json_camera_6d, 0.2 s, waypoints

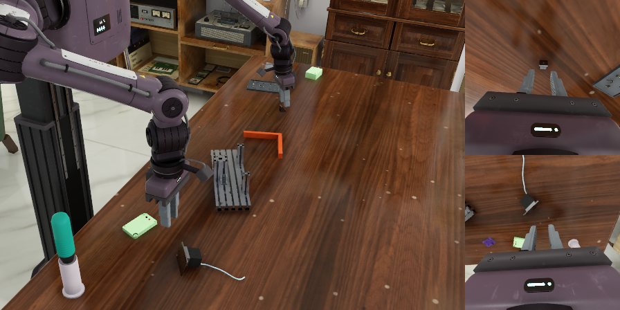R -138 134 1072, -5 84 54, -36 49 -79, 24. L 199 -204 1863, 11 82 56, -26 -52 81, 32. Base. Camera 873, 4 -84 -54
{"right": {"position": [-0.138, 0.134, 1.072], "rotation": [0.931, 0.234, -0.282, -0.363, 0.487, -0.795], "gripper": 0.024}, "left": {"position": [0.199, -0.204, 1.863], "rotation": [-0.959, 0.237, -0.155, -0.261, -0.522, 0.812], "gripper": 0.032}, "base": [0.000, 0.000, 0.000]}

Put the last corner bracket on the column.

{"right": {"position": [-0.138, 0.134, 1.071], "rotation": [0.931, 0.234, -0.281, -0.363, 0.487, -0.794], "gripper": 0.024}, "left": {"position": [0.184, -0.198, 1.862], "rotation": [-0.959, 0.133, -0.248, -0.281, -0.534, 0.797], "gripper": 0.032}, "base": [0.000, 0.000, 0.000]}
